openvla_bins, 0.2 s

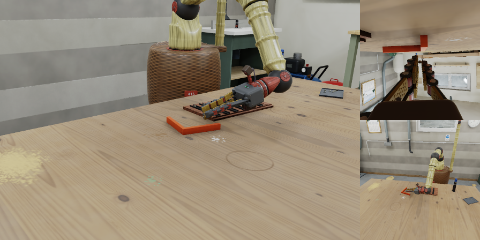R 91 -25 1116, -88 39 -29, 41 30 -86, 7. Base. Camera 389, 2 -95 -32

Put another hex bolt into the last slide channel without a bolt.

134 116 140 135 132 115 13 128 128 128
